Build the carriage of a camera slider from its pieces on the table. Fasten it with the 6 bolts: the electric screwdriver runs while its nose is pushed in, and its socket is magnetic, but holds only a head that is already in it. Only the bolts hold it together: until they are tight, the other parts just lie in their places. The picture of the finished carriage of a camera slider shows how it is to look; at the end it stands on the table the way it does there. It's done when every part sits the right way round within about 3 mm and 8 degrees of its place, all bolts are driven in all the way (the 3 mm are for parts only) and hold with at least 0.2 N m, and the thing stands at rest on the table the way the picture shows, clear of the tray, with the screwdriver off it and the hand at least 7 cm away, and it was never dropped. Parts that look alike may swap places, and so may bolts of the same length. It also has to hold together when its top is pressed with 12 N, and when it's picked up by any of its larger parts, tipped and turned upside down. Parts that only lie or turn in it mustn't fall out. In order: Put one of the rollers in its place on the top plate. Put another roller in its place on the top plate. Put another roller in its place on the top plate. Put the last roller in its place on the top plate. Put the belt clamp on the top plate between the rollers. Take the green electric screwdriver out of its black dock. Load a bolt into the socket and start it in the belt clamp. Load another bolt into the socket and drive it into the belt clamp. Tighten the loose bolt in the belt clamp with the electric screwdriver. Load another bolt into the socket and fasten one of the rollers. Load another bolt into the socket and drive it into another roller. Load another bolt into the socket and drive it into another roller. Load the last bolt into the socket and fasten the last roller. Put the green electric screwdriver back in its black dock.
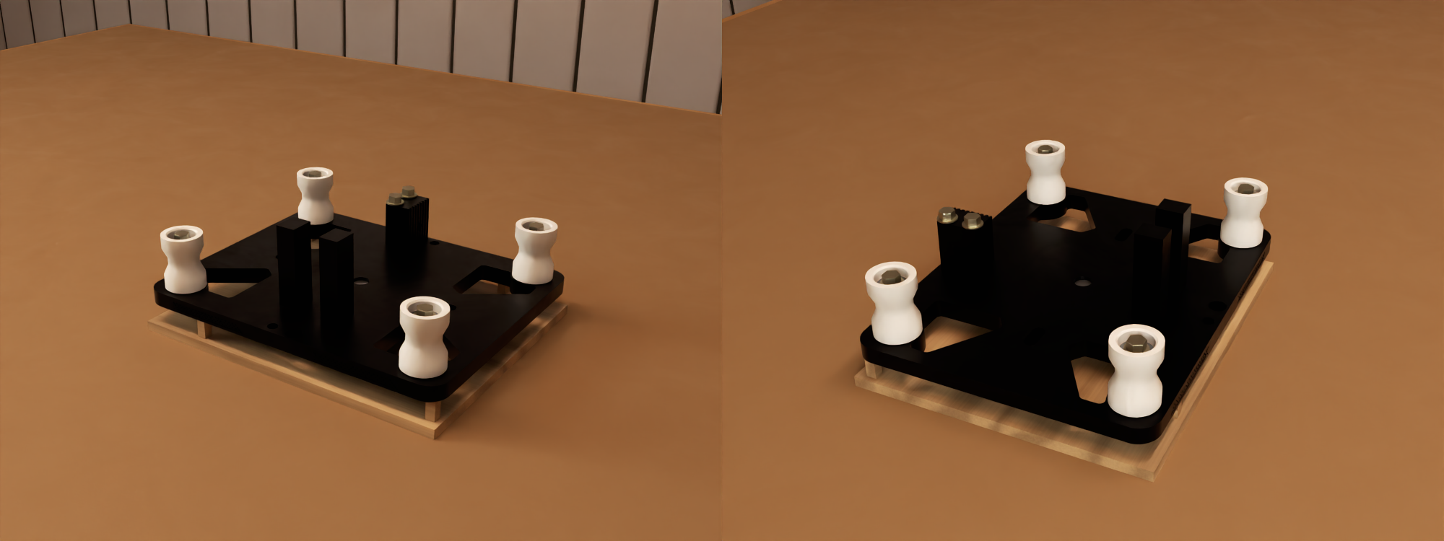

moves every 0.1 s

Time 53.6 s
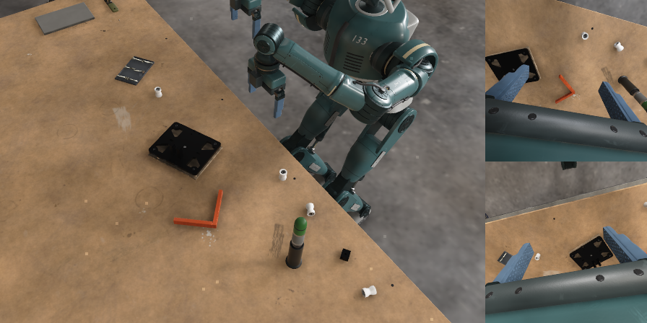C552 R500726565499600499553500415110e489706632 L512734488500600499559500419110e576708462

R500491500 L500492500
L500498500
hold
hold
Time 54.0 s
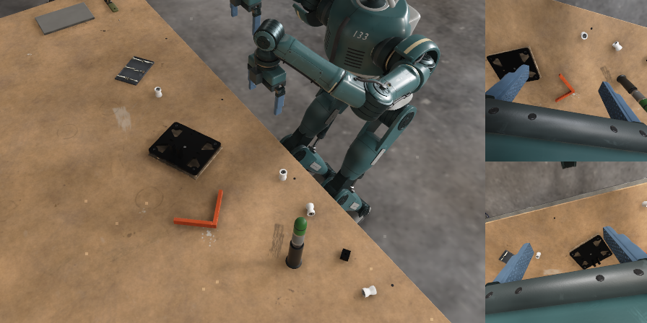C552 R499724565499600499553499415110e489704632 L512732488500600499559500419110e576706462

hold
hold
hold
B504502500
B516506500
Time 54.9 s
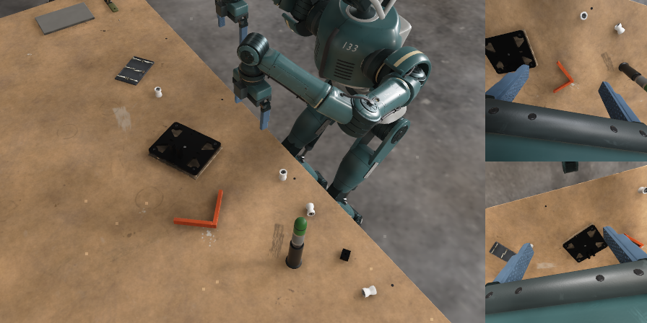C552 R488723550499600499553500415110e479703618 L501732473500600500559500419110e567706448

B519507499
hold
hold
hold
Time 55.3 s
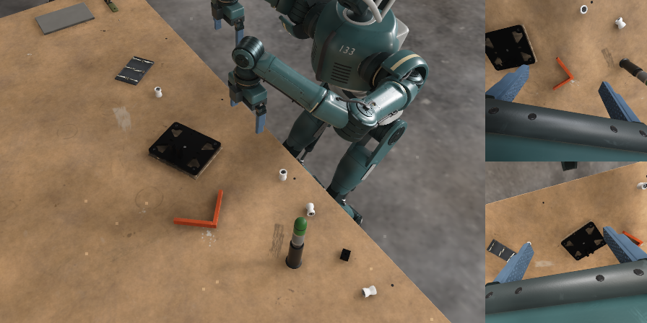C552 R487723548499600499553499415110e476703614 L499732471500600499558500419110e563706444

hold
hold
hold
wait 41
R500501499 L501500499500499500500
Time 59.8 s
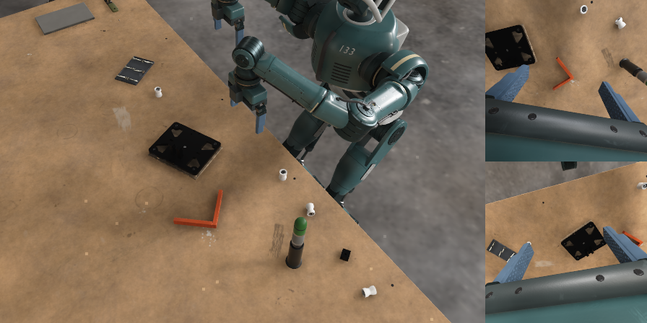C552 R487723548499600499553499415110e476703614 L499732471500600499558500419110e563706444

R502504497 L503502497500497499500
R505508493499499500500e501496499 L507504493500493499500e509496495
R509514486499497501500e503491499 L513507486500488498500e518491490
R513520480498496502500e503489495 L520510480501482497500e525488487
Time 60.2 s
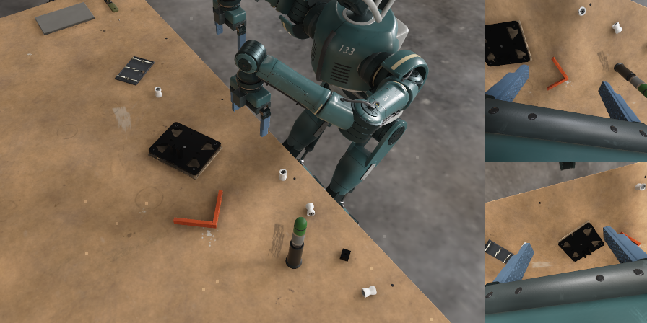C552 R489727545499600498555499416110e477702614 L502734468502600499566498425110e567704442

R516527473497496502500 L525514474501476495500e530487486
R518532469497495502500 L529516469500471494500e533488487
R520535467497495502500 L531517468499469494500
R521535467497495502460e495504471 L532517467499469494460e529503485
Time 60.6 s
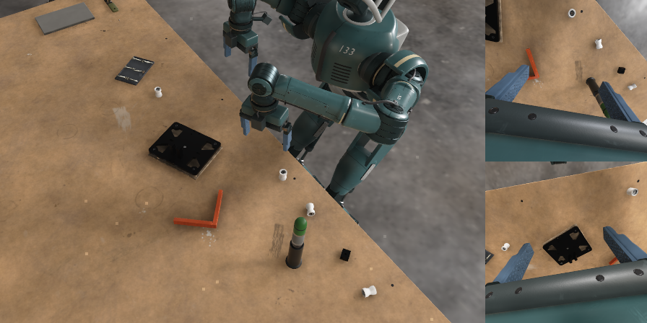C552 R496740532496600494560498420110e475702605 L514740456509600502590493458110e581700436

R522535466496494502460 L532518465498469493460
R522536467496494503460 L532518464497469493460
R521537467497495503460 L533519464497469493460
R521536466497495502460 L533518464496469492460
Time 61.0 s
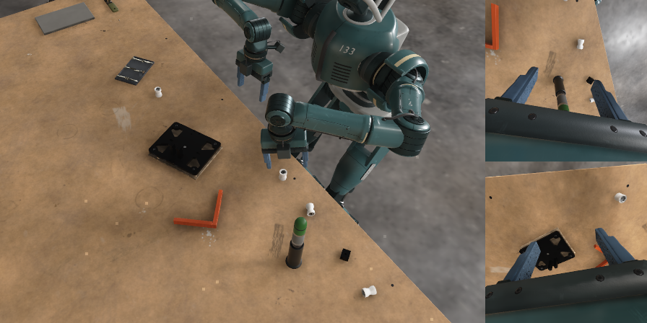C552 R506756518492599489567497426083e474705590 L527748440517598505598483503080e593704430

R520536465497494502460 L533518465495469492463
R519536465496494503468e505511461 L532519466495469492500e522507494
R520536465496495503500 L532520466494469492500
R521535466497495503500 L531519465493470492500
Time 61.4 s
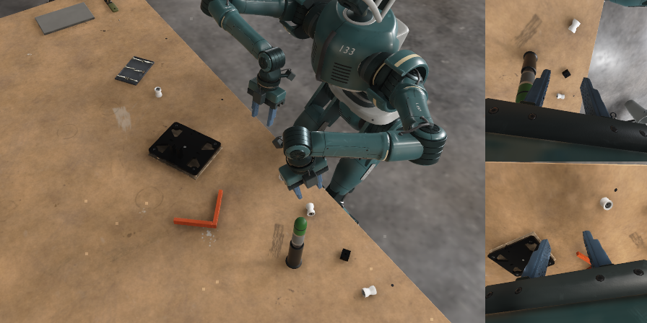C552 R514771503490598484573497432047e476710573 L541757425525596508584474548044e603708427

R521535467497495503500 L531520465492470492500
R521534467497495503500 L532520465492470491500
R520534467497494503500 L533519464491470491500
R519534468497495503500 L533518464490471491500e511506499
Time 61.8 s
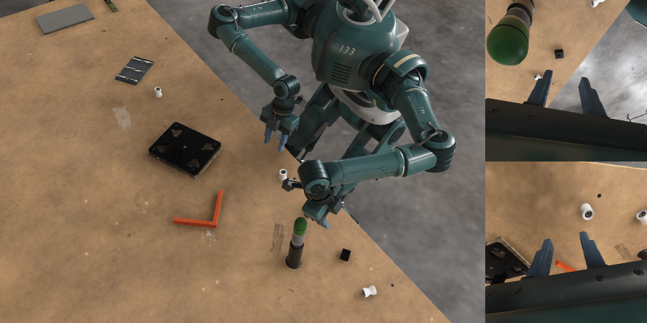C552 R524786490487597480578498438042e482717556 L555765409533594511550473582043e609712425

R516533473497496503500 L532518465490471491500
R513530478498497502500 L532517465489471491500
R508524485498498502500 L533517465489472491500
R505519491 L533517465488473491500
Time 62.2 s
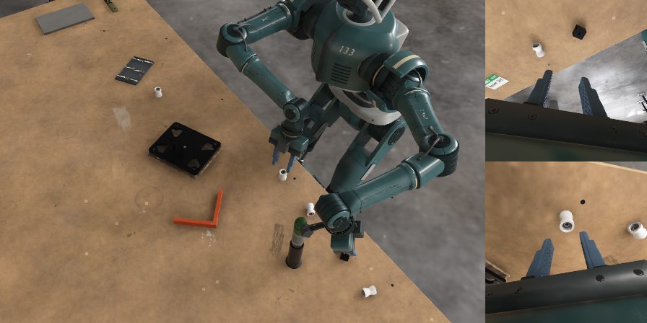C552 R529799480484596477581499442042e488725546 L570773394540591513507483598043e612715425

R502512496499499500500 L530518469489475491500
R500507499 L525520473490479492500
R499503501 L518522479492485494500
L512522486495490496500
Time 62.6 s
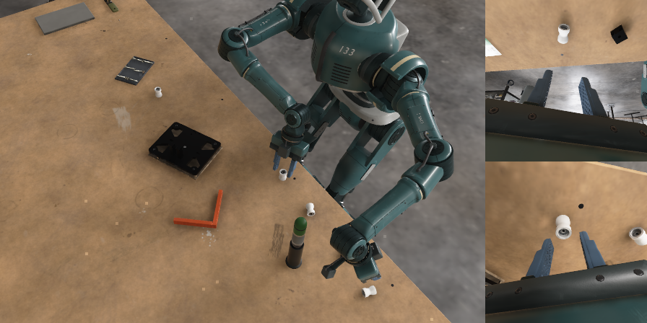C552 R530803479485596476582499443042e489728545 L581782382546587515474498597043e610720424

L506523492497495498500
L502524497498498499500e494506499
L500525499
L500525501
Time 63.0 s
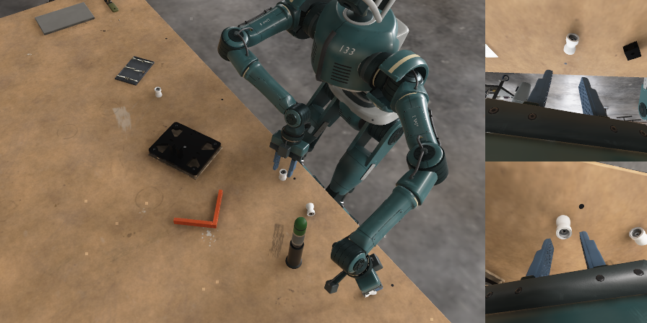C552 R530803479485596476582498443042e489727545 L583792380548587514469501595043e607723424

L500525501
L500523500500500501500
L500519500
L500515500
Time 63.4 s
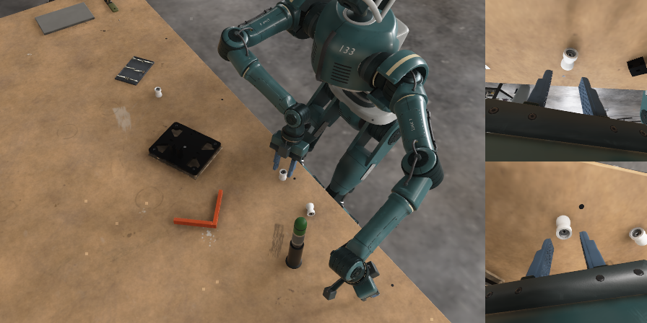C552 R530803479485596476582498443042e489727545 L583802380547587515469501595043e606728423

L499510500
L499506500
L500503500
hold
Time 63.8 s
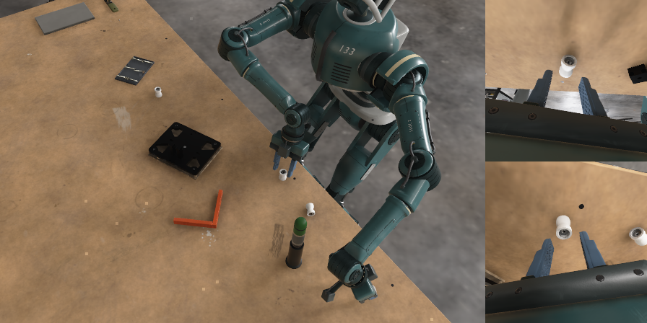C552 R530803479485596476582498443042e489727545 L583805380547587514469501595043e605729424

hold
hold
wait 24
L500502500
L500505500
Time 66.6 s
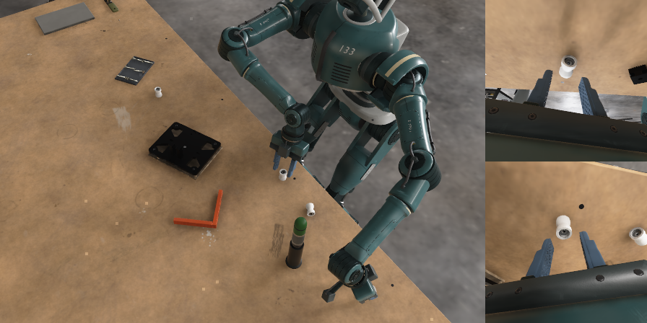C552 R530803479485596476582498443042e489727545 L583805380547587514469501595043e605729424

L500509501
L500512501
L500513500
L500512500
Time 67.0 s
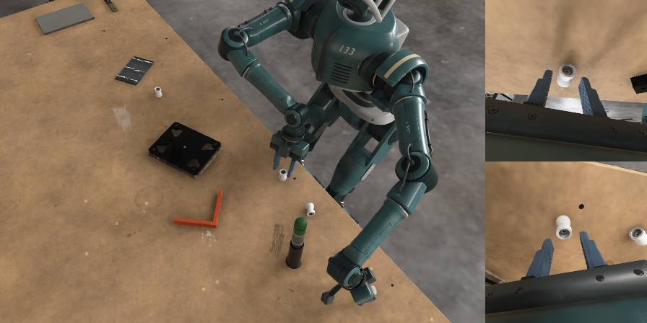C552 R530803479485596476582498443042e489727545 L583810380547587515469501595043e604732424

L499509500
L499506500
hold
hold
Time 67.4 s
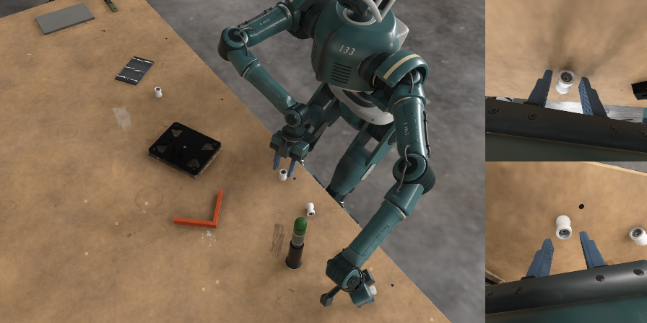C552 R530803479485596476582498443042e489727545 L583812380547587514469501595043e602733424

L500500500500500500472
hold
hold
hold
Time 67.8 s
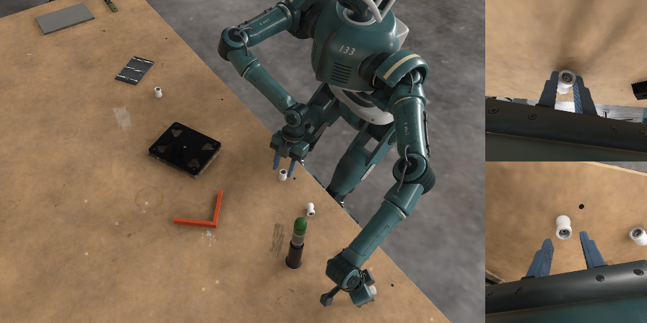C552 R530803479485596476582498443042e489727545 L583812380547587514469501595024e602733424

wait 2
L500499500
L500496500
L500492500
L500486501
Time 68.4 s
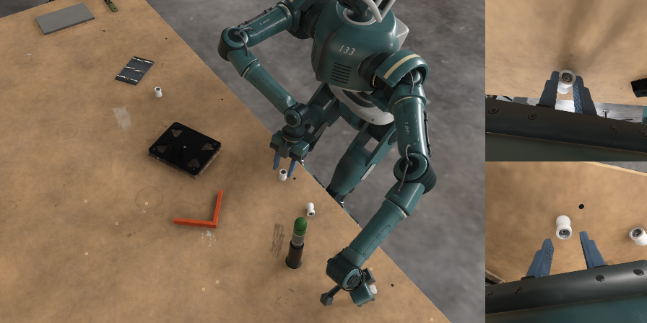C552 R530803479485596476582498443042e489727545 L583811380547587514469501595023e603732424

L499480501
L499473500
L499467500
L500462500
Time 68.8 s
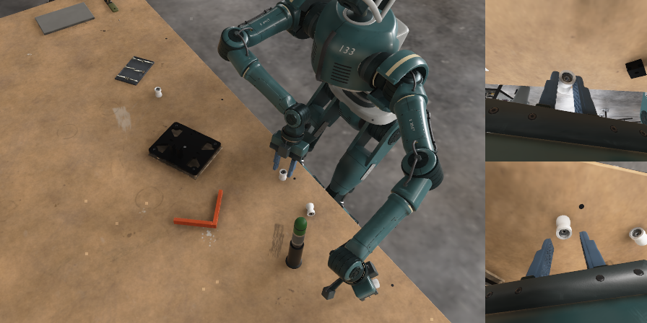C552 R530803479485596476582498443042e489727545 L582800381547587514469501595023e607727423

L500458500
L501455500e506480502
L500453501
L499450501
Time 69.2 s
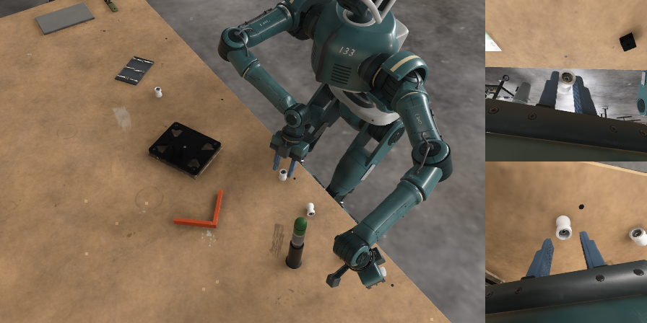C552 R530803479485596476582498443042e489728545 L582781381547587514469501595023e610719424

L499450501
L497452503501500500500
L493457506502501501500e493475505
L486466510504502504500e491472507
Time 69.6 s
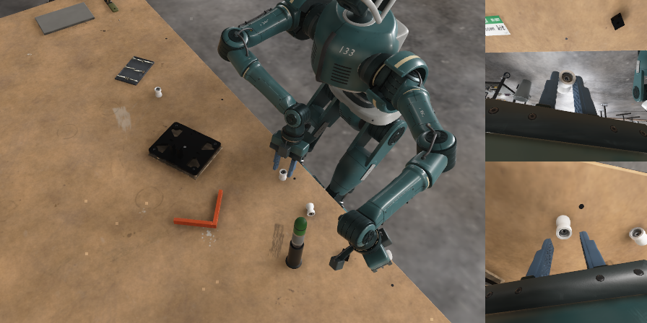C552 R530803479485596476582499443042e489728545 L581761382546587515470499595023e609710426

L478475516505503506500e491477506
L471486523507504509500
L465493529509505511500
L461498533510505513500
